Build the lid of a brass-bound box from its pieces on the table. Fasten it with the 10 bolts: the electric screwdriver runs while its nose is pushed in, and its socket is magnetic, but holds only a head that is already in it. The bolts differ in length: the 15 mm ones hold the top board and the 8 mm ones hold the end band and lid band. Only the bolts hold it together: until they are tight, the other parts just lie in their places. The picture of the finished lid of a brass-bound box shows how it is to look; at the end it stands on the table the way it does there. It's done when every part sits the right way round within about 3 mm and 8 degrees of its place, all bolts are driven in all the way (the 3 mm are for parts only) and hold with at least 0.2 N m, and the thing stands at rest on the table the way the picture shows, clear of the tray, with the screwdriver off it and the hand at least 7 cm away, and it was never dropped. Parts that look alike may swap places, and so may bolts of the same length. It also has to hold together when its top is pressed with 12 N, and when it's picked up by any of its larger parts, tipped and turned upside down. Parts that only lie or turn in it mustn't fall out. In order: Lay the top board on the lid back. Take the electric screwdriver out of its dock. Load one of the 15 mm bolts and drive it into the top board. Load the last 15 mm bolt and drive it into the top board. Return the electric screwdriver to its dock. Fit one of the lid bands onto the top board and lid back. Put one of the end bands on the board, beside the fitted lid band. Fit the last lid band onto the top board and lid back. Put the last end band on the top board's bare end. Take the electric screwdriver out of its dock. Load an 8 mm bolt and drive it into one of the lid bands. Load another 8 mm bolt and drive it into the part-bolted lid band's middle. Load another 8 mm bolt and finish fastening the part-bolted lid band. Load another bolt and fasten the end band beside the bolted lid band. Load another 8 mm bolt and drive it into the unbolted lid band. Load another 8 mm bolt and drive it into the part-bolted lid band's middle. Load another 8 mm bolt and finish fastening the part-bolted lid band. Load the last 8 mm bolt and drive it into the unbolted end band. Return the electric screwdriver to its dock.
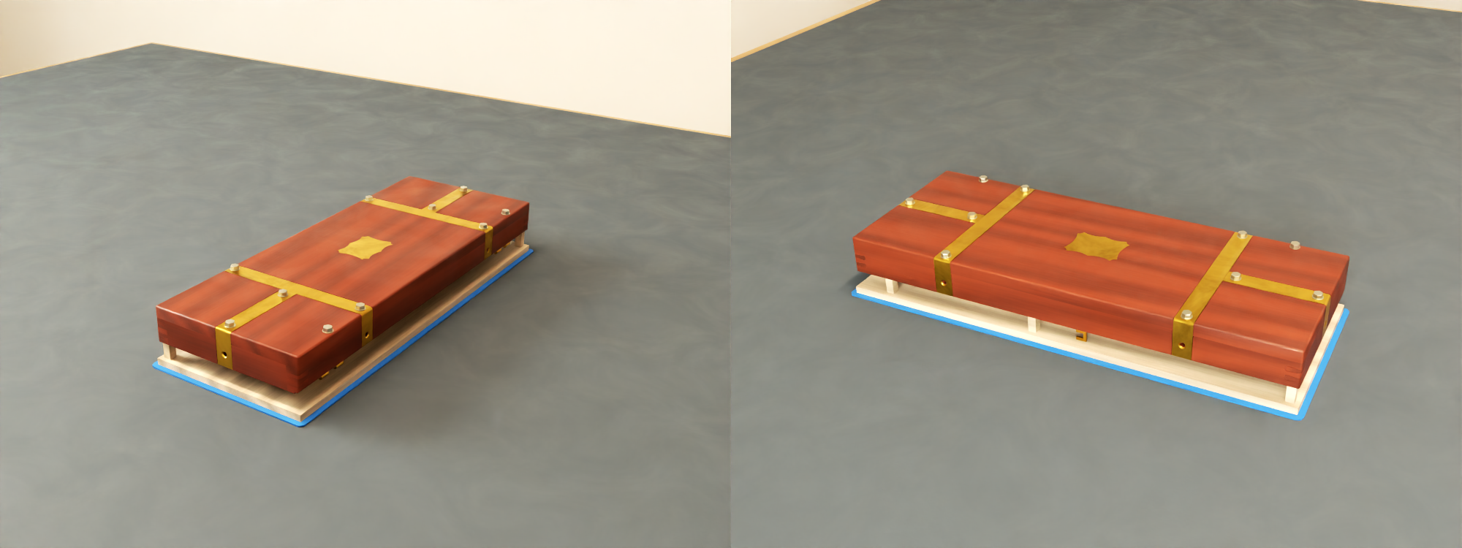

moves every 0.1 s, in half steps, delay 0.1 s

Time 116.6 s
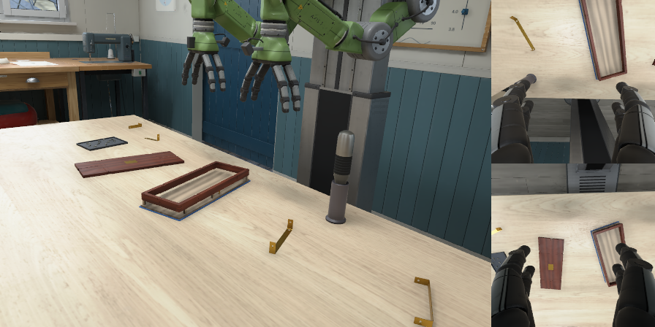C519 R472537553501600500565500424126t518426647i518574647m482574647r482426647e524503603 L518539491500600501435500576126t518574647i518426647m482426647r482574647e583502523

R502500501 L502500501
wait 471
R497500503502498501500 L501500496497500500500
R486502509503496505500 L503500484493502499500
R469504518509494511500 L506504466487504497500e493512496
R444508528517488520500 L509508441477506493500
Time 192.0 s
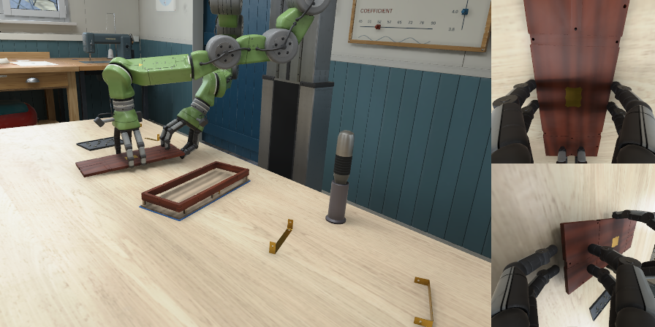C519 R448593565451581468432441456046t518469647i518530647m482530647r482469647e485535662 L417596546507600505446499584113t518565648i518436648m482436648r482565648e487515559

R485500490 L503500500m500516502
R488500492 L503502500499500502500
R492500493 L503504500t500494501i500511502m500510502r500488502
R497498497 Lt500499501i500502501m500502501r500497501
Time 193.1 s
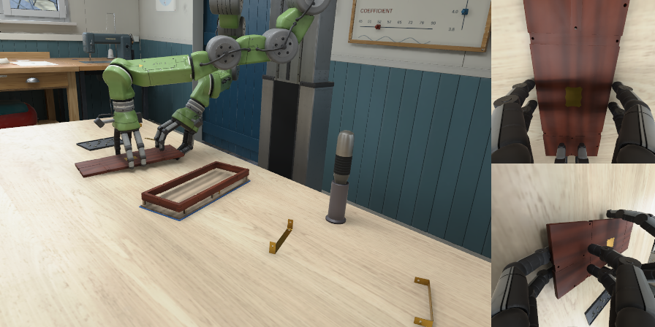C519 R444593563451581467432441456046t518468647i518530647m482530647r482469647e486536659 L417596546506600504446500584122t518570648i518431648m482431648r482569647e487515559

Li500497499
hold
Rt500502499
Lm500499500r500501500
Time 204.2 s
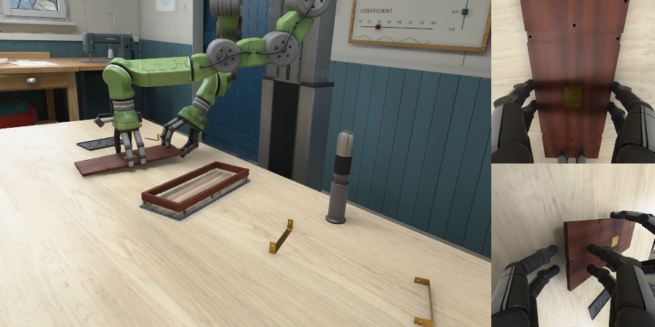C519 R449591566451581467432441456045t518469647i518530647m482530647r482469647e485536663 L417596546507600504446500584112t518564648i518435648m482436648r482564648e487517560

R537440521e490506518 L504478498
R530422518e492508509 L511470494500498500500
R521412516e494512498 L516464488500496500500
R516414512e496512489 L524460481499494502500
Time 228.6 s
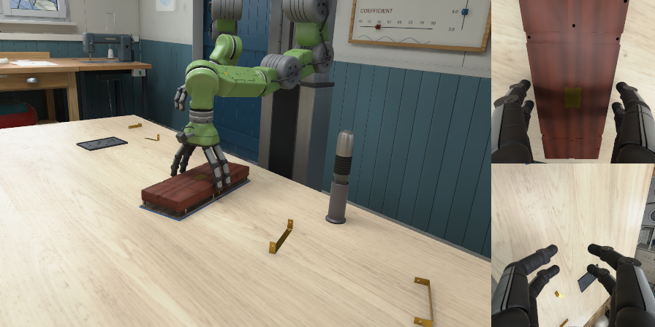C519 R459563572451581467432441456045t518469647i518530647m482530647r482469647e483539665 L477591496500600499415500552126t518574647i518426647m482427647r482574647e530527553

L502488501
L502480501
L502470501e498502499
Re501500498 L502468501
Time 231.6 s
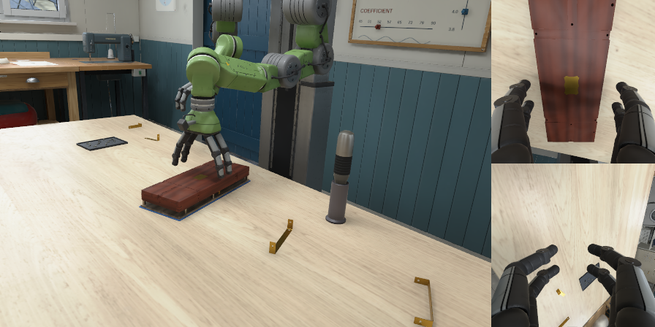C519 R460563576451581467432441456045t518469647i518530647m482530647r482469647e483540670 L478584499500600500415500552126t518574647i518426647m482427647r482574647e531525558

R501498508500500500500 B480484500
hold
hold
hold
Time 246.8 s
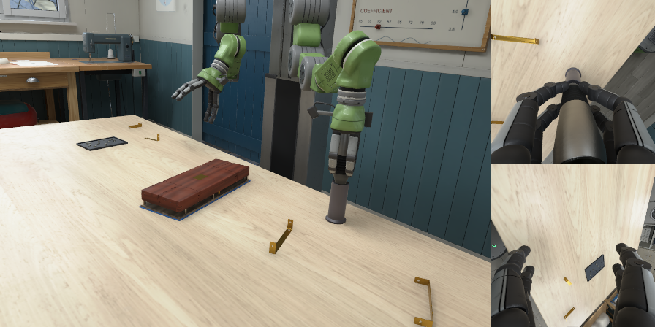C519 R462563588451581467432441456126t518426647i518574647m482574647r482426647e486540680 L561571464500600499533501594013t519516644i518487644m482487645r482515645e555526539

Li501524488m501525487r501474486
Li501524488m501525487r501473486
Li501524488m501525487r501473486
R497500503t500504500i500497500m500497500r500504500 Li501524488m501525487r501474486
R488504505500504497500t500509500i500491500m500491500r500509500e505510494 L500494503i501524488m501525487r501474486
R471508506502508494500t500512500i500489500m500489500r500511500 L500490503i501524488m501525487r501474486
R444516510504512490500t500510500i500490499m500490499r500510499e517514480 L500482503i501524488m501525487r501474486
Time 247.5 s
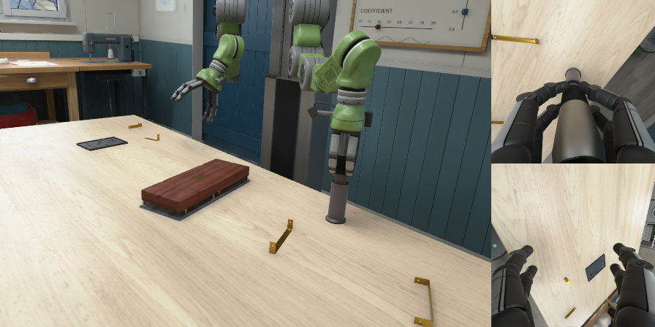C519 R460564588452582468431442457119t518433647i518568647m482568647r482432647e486541680 L561570464500600499533501594013t519515644i518487644m482487645r482515644e555526539

R421524511505516485500t500507500i500490499m500490499r500510499 L499474502i501524488m501525487r501474486e501480498
R406530511507520482500t500505500i500489500m500489500r500511500e514508456 L499468504i501524488m501525487r501474486
R397530512507522482500t500505500i500488500m500488500r500512500 L500460503i501524488m501525487r501474486
R395534512506524481500t500506500i500488500m500488500r500512500 L500458503i501524488m501525487r501474486
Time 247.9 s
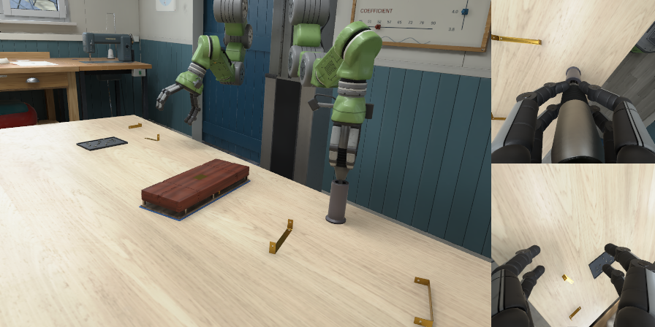C519 R442570590458588478419453464096t518443647i518555647m482555647r482445647e490542673 L561566464500600499533501594013t519515645i518487644m482487645r482515644e555523538

R396532513506524481500t500507500i500488496m500489496r500512496 L502448501i501524488m501525487r501474486
R399532516507522482500t500508500i500488491m500488491r500512491 L499440502i501524488m501525487r501474486e501448496
R402530516509522484500t500508500i500487485m500487485r500513485e449496437 L500436500i501524488m501525487r501474486
R402530516509524484500t500508496i500489487m500488487r500511487 L500436503i501524488m501525487r501474486
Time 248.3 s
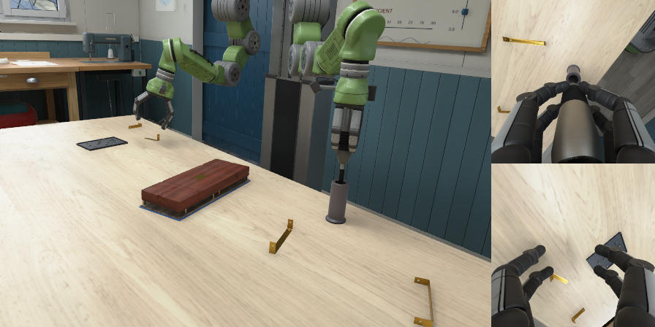C519 R420577592469594490408467477071t518452647i518538641m482539641r482462641e484542660 L561554463500600499533501594012t519515644i518487644m482487645r482515644e555515538

R400532514510524485500t500509492i500490492m500490492r500510492 L500442506i501524488m501525487r501474486
R399528510510524488500t500509489i500490497m500490497r500510497 L500440503i501524488m501525487r501474486
R399530510512524489500t500512488i500488500m500489500r500512500 L502452504i501524488m501525487r501474486
R399532510512526489500t500511491i500488500m500488500r500512500 L502466504i501524488m501525487r501474486
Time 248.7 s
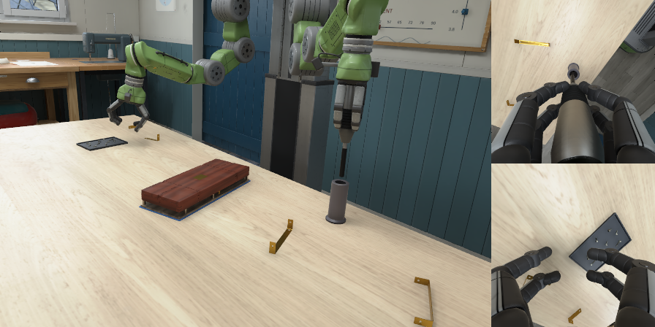C519 R398584595480598502402480492046t518464638i518525630m482525630r482475630e469540646 L561543464500600499533501594012t519515644i518487644m482487645r482515644e555506537

R397532509512524489500t500509495i500489500m500488500r500511500 L500480503i501524488m501525487r501474486
R400532509510524488500t500508498i500495500m500495500r500505500 L500490503i501524488m501525487r501474486
R410532509509522489500t500509500i500495500m500495500r500504500 Li501524488m501525487r501474486
R430530508508516494500t500512500m500498500 Li501524488m501525487r501474486
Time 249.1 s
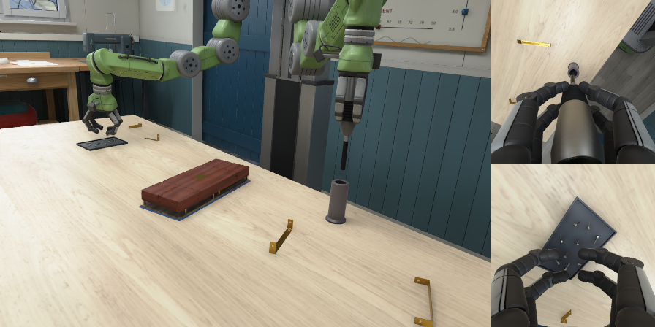C519 R377591597492599514401490509023t518476631i518514631m482514631r482486631e447532634 L561540464500600499533500594012t519515644i518487644m482487645r482515644e555502537

R452524506505510497500t500503500i500499500 Li501524488m501525487r501474486
R476516503t500501499i500495498m500495498r500506498 Li501524488m501525487r501474486
R495510503t500502497i500492496m500492496r500509496 Li501524488m501525487r501474486
R503506503t500506496i500489494m500490494r500511494 Li501524488m501525487r501474486
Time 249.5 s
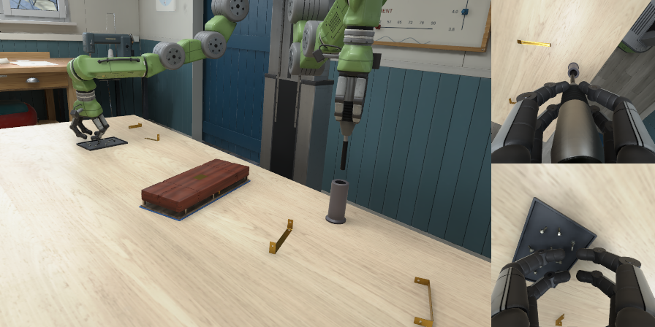C519 R368597598496598518401494515013t518482630i518511630m482511630r482490630e434524629 L561540464500600500533500594012t519515644i518487644m482487645r482515644e555502537

R502500501t500506497i500492496r500507496 Li501524488m501525487r501474486
Rt500504499i500497498m500496498r500504498 Li501524488m501525487r501474486
Rt500501503i500509505m500505503r500494503 Li501524488m501525487r501474486
Li501524488m501525487r501474486
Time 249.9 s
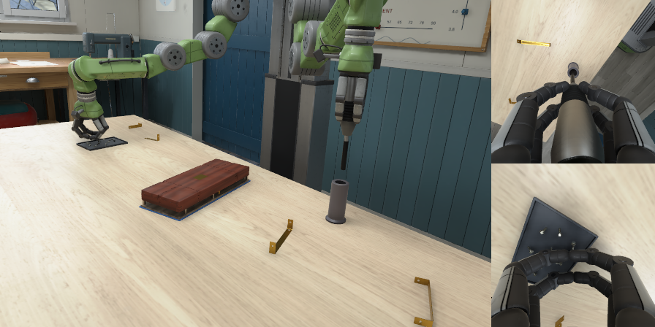C519 R368597598495598518401493515000t518488627i518503626m482507628r482494628e434525629 L561540464500600500533500594012t519515644i518487644m482487645r482515644e555502537

Li501524488m501525487r501474486
Rt500500501m500503501 Li501524488m501525487r501474486
Li501524488m501525487r501474486
Li501524488m501525487r501474486
Li501524488m501525487r501474486
Li501524488m501525487r501474486
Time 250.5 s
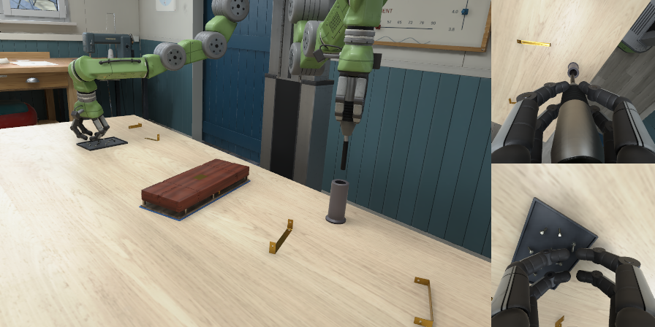C519 R368597598495598518401493515008t518488631i518512631m482512630r482488630e435525629 L561540464500600500533500594012t519515644i518487644m482487645r482515644e555502537

Li501524488m501525487r501474486
Li501524488m501525487r501474486
Li501524488m501525487r501474486
Li501524488m501525487r501474486
Li501524488m501525487r501474486
Li501524488m501525487r501474486
Li502524488m502525487r501474486
Li502524488m502525487r501474486
Li502524488m502525487r502474486
Li502524488m502525487r502474486
Li502524488m502525487r502474486
Li502524488m502525487r502474486
Li502524488m502525487r502474486
R500502503 Li502524488m502525487r502474486
R497506503500496500500 Li502524488m502525487r502474486
R497508503500494500500 Li502524488m502525487r502474486
R497510503500494500500 Li502524488m502525487r502474486
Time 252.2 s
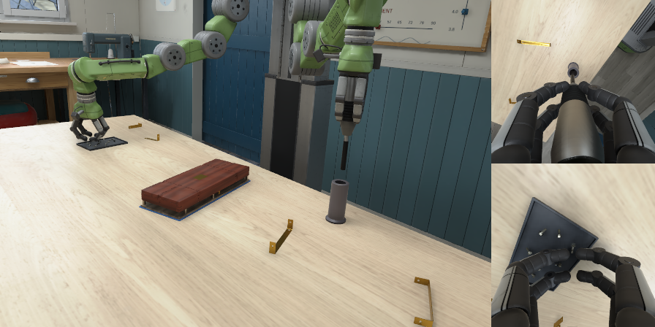C519 R367598598495598518401493513008t518488631i518512631m482512630r482488630e434525629 L561540464500600500533500594012t519515644i518487644m482487645r482515644e555502537

R499508502500494500500 Li502524488m502525487r502474486
R500506503 Li502524488m502525487r502474486
R502506504 Li502524488m502525487r502474486
R502504504 Li502524488m502525487r502474486
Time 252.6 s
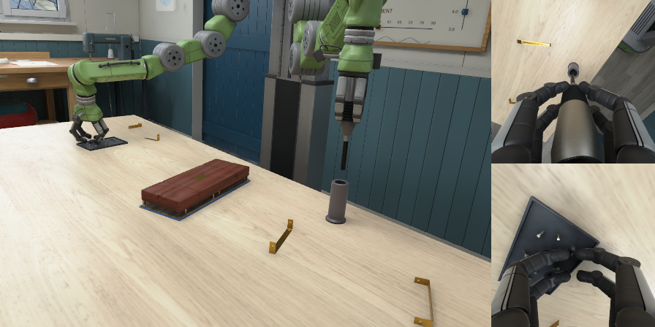C519 R367600598495598518401493510008t518488631i518512631m482512630r482488630e434525629 L561540464500600500533500594012t519515644i518487644m482487645r482515644e555502537

R500502503 Li502524488m502525487r502474486
Li502524488m502525487r502474486
Li502524488m502525487r502474486
Li502524488m502525487r502474486
Li502524488m502525487r502474486
Rt500499501 Li502524488m502525487r502474486
Li502524488m502525487r502474486
R502498504 Li502524488m502525487r502474486
R500498506 Li502524488m502525487r502474486
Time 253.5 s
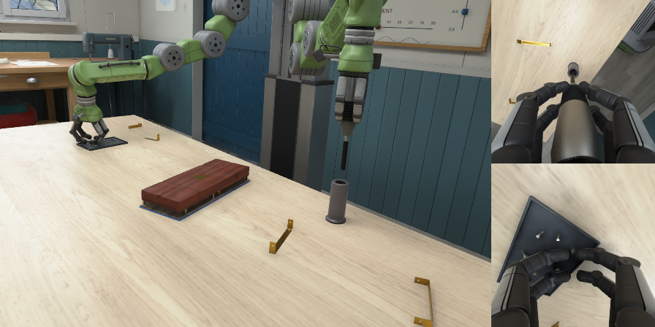C519 R367600598495598518401493510008t518488630i518512631m482512630r482488630e434526629 L561540464500600500533500594012t519515644i518487644m482487645r482515644e555502537

Li502524488m502525487r502474486
Li502524488m502525487r502474486
Li502524488m502525487r502474486
Li502524488m502525487r502474486
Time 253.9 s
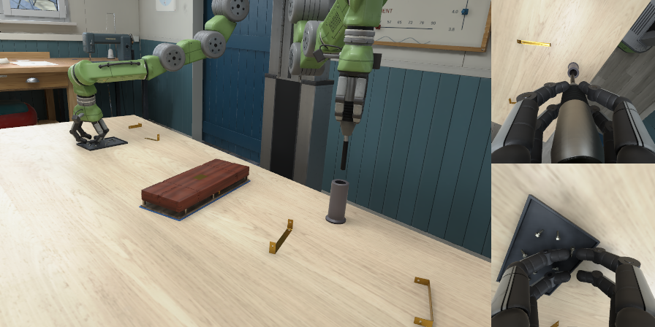C519 R367600598495598518401493510008t518488631i518512631m482512630r482488630e434526629 L561540464500600500533500594012t519515644i518487644m482487645r482515644e555502537

Li502524488m502525487r502474486
Li502524488m502525487r502474486
R503498503 Li502524488m502525487r502474486
Li502524488m502525487r502474486
Li502524488m502525487r502474487
Li502524488m502525487r502474487
Li502524488m502525487r502474486
Li502524488m502525487r502474486
Li502524488m502525487r502474486
Rt500504500i500497500m500497500r500503500 Li502524488m502525487r502474487
Rt500505500i500495500m500495500r500505500 Li502524488m502525487r502474487
